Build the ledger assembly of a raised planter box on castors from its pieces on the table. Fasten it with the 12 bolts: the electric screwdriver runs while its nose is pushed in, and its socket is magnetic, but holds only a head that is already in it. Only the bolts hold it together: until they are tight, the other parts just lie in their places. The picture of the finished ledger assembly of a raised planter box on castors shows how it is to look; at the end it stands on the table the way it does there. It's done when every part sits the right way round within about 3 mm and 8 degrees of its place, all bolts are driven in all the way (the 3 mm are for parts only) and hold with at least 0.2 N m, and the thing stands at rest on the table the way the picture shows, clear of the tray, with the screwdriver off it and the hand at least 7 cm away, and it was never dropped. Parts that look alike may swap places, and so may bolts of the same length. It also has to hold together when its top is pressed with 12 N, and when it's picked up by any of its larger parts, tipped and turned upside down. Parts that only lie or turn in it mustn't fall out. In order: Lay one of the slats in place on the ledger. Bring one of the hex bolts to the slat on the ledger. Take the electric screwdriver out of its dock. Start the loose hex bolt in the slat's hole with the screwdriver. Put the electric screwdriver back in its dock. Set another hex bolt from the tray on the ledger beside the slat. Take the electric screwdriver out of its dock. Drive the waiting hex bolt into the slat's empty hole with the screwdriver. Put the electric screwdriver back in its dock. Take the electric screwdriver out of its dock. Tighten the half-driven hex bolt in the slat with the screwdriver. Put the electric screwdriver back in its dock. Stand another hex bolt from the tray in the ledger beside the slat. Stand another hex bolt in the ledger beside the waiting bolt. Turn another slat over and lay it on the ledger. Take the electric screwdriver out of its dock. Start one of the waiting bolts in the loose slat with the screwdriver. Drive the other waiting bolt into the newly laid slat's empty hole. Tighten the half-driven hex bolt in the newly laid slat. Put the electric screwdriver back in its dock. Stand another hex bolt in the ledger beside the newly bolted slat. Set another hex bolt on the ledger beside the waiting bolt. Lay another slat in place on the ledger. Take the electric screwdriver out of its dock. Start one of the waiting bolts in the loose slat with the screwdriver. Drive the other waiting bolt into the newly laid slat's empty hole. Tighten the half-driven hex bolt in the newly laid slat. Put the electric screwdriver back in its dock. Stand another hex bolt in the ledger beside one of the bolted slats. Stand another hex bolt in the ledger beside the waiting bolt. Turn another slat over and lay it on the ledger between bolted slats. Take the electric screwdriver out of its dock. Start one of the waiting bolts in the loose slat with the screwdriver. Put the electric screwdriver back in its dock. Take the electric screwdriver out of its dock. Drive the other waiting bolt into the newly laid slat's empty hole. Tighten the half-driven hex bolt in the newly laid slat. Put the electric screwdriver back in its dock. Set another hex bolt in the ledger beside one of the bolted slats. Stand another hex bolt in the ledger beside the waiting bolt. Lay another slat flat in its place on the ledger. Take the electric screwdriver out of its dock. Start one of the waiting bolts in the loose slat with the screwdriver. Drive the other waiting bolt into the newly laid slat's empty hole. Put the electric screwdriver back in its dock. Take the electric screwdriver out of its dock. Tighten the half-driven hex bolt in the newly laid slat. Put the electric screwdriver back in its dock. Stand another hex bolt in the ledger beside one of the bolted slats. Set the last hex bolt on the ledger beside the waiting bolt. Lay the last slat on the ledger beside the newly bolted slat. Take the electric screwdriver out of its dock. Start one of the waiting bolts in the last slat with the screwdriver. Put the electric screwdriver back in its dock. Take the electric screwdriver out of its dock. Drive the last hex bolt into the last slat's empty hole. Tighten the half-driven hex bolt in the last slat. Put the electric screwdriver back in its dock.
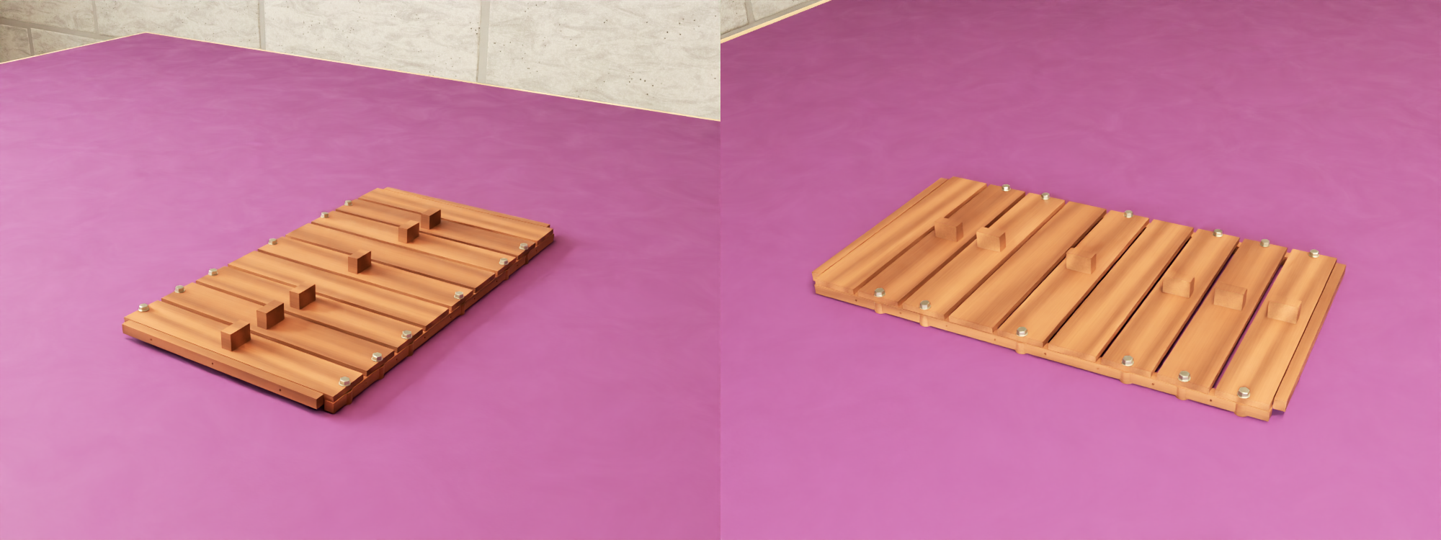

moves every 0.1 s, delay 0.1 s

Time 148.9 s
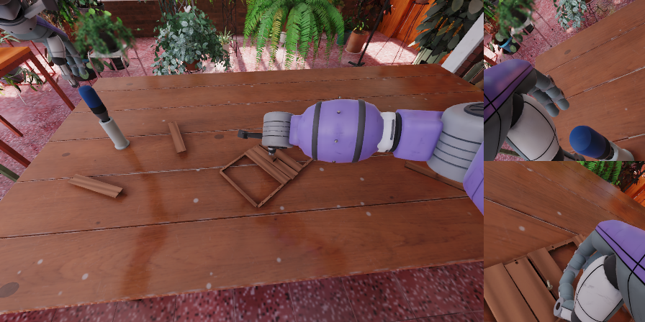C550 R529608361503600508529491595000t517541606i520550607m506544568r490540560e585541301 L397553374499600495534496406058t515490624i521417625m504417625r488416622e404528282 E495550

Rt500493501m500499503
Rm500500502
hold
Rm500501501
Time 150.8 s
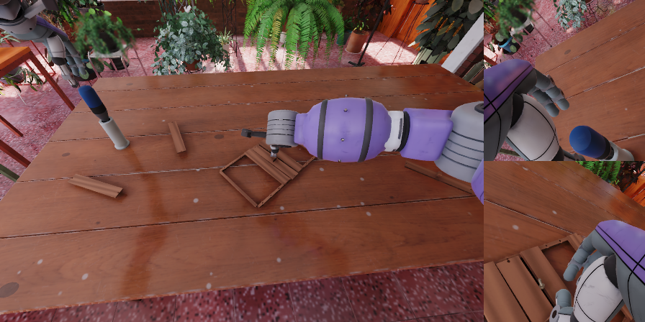C550 R530607361503600508530491595005t518533607i518562608m506543574r490540566e586539301 L397553374499600495534496406058t515490624i521417625m504417625r488416622e404528282 E495550

R492498534500513500500
R492504533500516500500
R493504525501517500500
R496504507501518500500e473503506
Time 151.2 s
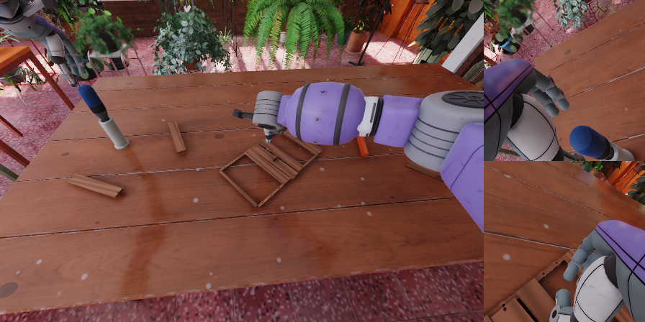C550 R528604371504600507543492590005t518533607i518562608m506543574r490540566e575540305 L397553374499600495534496406058t515490624i521417625m504417625r488416622e404527282 E495550

R499503490501518500500
R502504476500516500500
R503505469500515500500
R503504472500511500500
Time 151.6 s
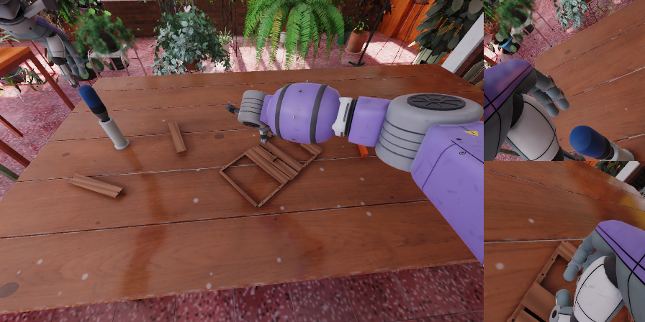C550 R527607370505600506566492574005t518533607i518562608m506543574r490540566e568542307 L397553374499600495534496406058t515490624i521417625m504417625r488416622e404528282 E495550

R502503478500508500500
R501502487
hold
hold
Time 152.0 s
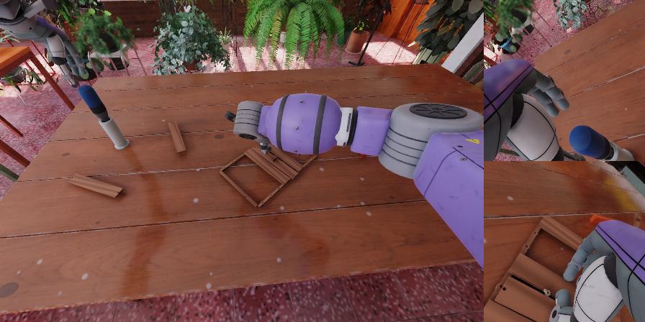C550 R528608361506600507575491565005t518533607i518562608m506543574r490540566e570544305 L397553374499600495534496406058t515490624i521417625m504417625r488416622e404528282 E495550

hold
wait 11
R499501501
R499503502500498500500
R498505503500497500500
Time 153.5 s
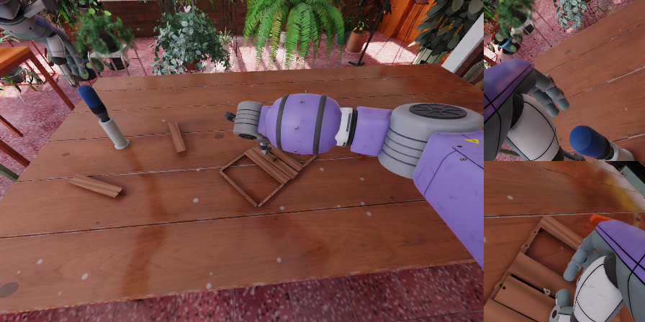C550 R528608361506600506575491565005t518533607i518562608m506543574r490540566e570544306 L397553374499600495534496406058t515490624i521417625m504417625r488416622e404528282 E495550

R498504503500497499500
R497504502500497499500e497498501
R498504502500497500500
R499504503500497500500
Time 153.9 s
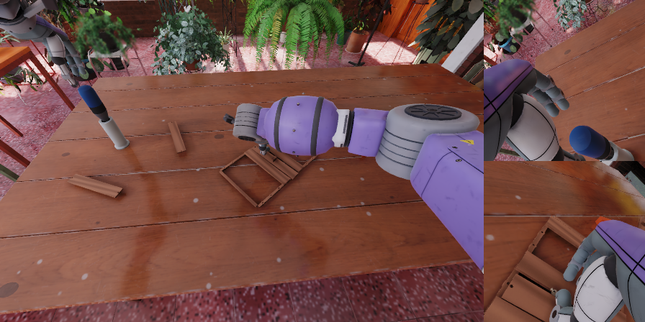C550 R527610362507600506572491569005t518533607i518562608m506543574r490540566e569545306 L397553374499600495534496406058t515490624i521417625m504417625r488416622e404528282 E495550

R499504503499497500500
R498504502
R499504501500499500500
R499505500
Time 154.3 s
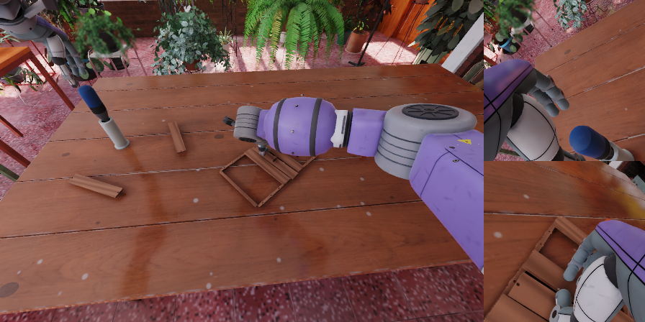C550 R526612363506600505569492571005t518533607i518562608m506543574r490540566e568545306 L397553374499600495534496406058t515490624i521417625m504417625r488416622e404528282 E495550

R499505500
R499506500
R500506500
R500500500
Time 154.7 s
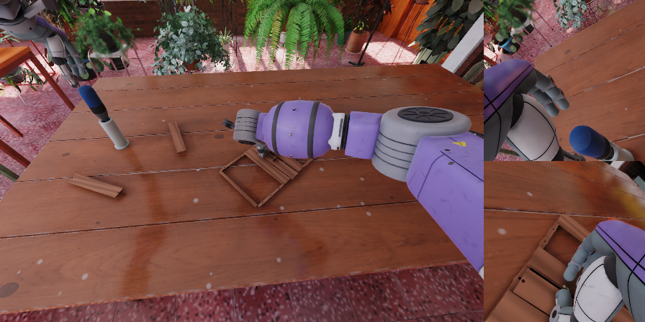C550 R526613364506600506569491572005t518533607i518562608m506543574r490540566e568546306 L397553374499600495534496406058t515490624i521417625m504417625r488416622e404528282 E495550

hold
hold
hold
hold
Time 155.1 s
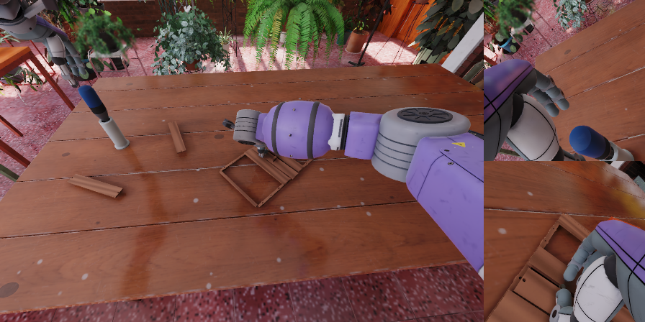C550 R526614364506600506569491572004t518533606i518561608m506543574r490540566e568546305 L397553374499600495534496406058t515490624i521417625m504417625r488416622e404528282 E495550

hold
Ri500499500
R501501500t500501499i500499499
R501504500501499500500t500503498i500496498m500500498r500500498
R501505500t501504498i501496498m500500497r500500497
Rm500500497r500500497
Rt500502500i500498499m500500497r500500497
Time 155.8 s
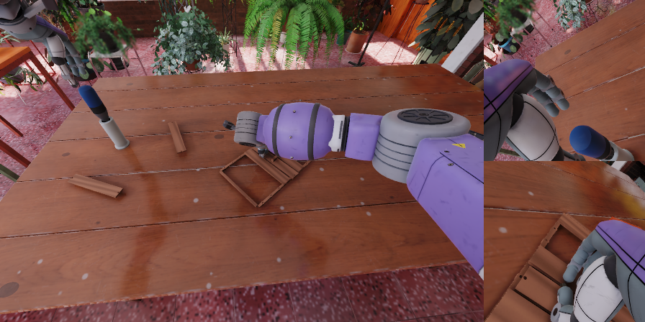C550 R526614364506600507568491572001t518535604i518559607m506543573r490540565e568547305 L397553374499600495534496406058t515490624i521417625m504417625r488416622e404528282 E495550

Rt500502501m500500497r500500497
Ri500498500m500500497r500500497
Rt500501501m500500497r500500497
Ri500498500m500500497r500501497
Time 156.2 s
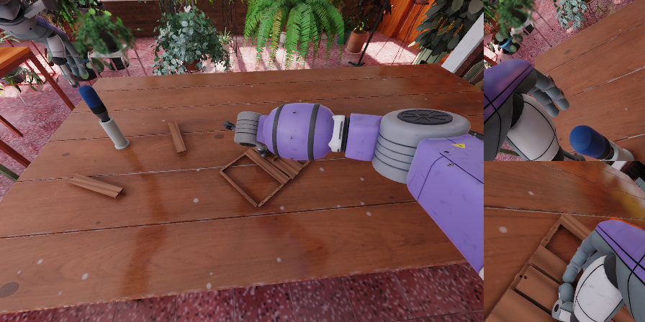C550 R526614364506600507568491572000t518539604i519556606m506544569r490540561e568547305 L397553374499600495534496406058t515490624i521417625m504417625r488416622e404528282 E495550

Rt500501500m500500497
Ri500498500m500500497r500501498
R500500500t500501501r500501498
Rt500501501m500501498
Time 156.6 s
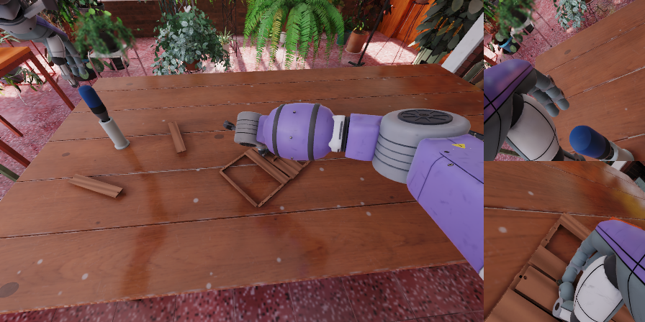C550 R526614364506600507568491572000t518540603i519554605m506544565r490541558e568547305 L397553374499600495534496406058t515490624i521417625m504417625r488416622e404528282 E495550

Rt500502500i500499500r500501499
Rt500502500i500498500m500501499
hold
hold
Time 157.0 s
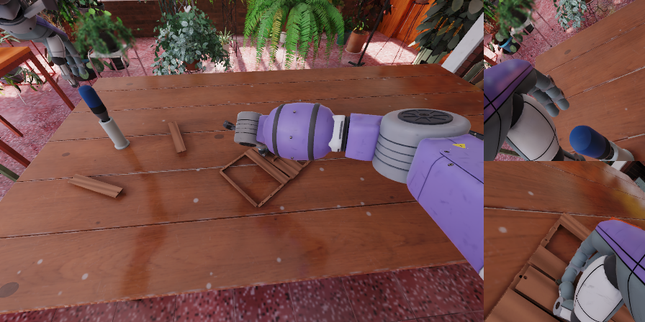C550 R526614364506600507568491572000t518541604i519554606m506545563r490543556e568547305 L397553374499600495534496406058t515490624i521417625m504417625r488416622e404528282 E495550

R500501500t500502500i500498500
R500502500
hold
R500503500499501500500i500497499
hold
R500502499
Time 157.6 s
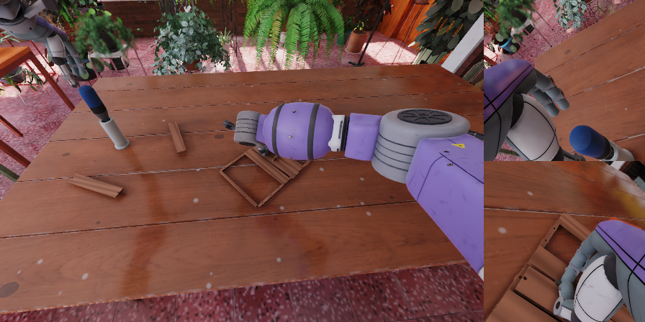C550 R526614364506600506569491572000t518541605i519553606m506545563r490543556e568547305 L397553374499600495534496406058t515490624i521417625m504417625r488416622e404528283 E495550

R500501499t500502499
hold
R500500500
R500499500
R500498500
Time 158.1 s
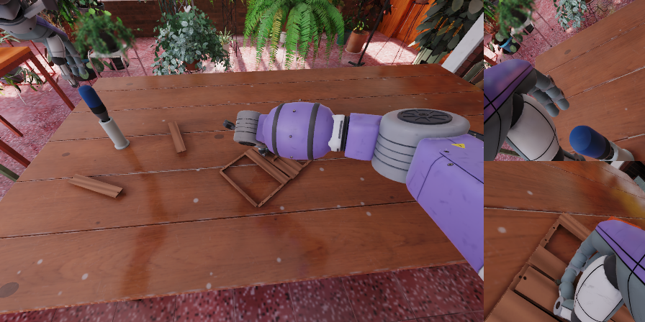C550 R526614364506600506569491572000t518541605i519553606m506545563r490543556e568547305 L397553374499600495534496406058t515490624i521417625m504417625r488416622e404528282 E495550

Rt500503499
R500497500
R500496501
R500494501
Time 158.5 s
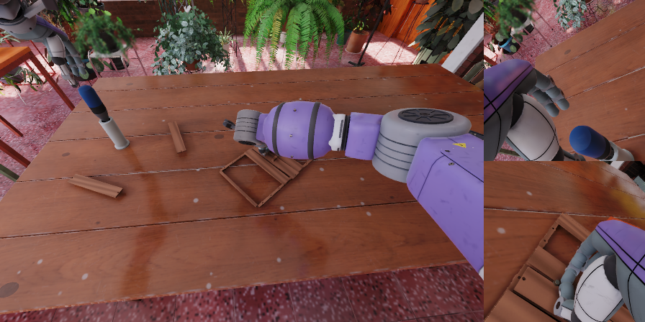C550 R526613363506600506569491572000t518541605i519553607m506545563r490543556e568546305 L397553374499600495534496406058t515490624i521417625m504417625r488416622e404528282 E495550

R500493500
R499492499
R500492500
R500493500
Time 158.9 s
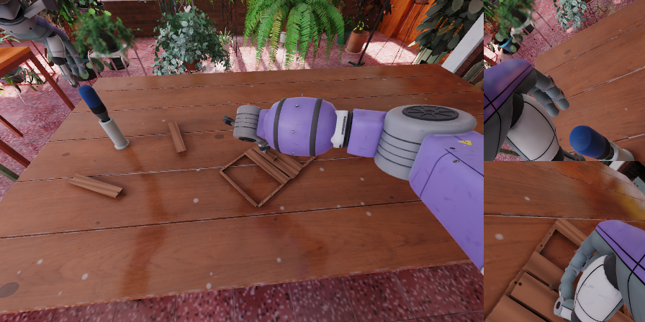C550 R526610363506600506569491572000t517541605i519553607m506545563r490543556e568545306 L397553374499600495534496406058t515490624i521417625m504417625r488416622e404528282 E495550

hold
hold
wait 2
R501500500
R503500497t500501500i500499500m500499503r500499502
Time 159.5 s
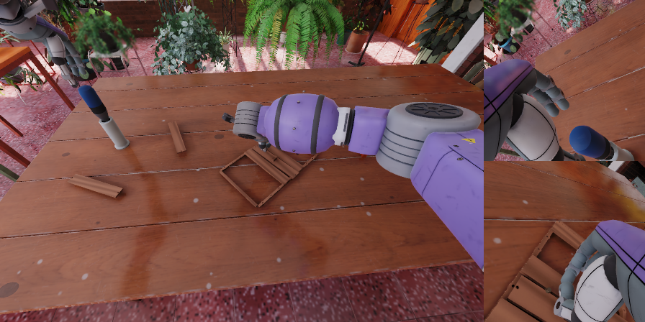C550 R526609363506600506569491572000t517541605i519553607m506545563r490543556e569544306 L397553374499600495534496406058t515490624i521417625m504417625r488416622e404528282 E495550

R505500495t500497501i499503501m500498507r500499505
R506499494t500492501i499508501m500500508r500500507
R506499495t500492501m500500509r500500507
R504499497r500499505
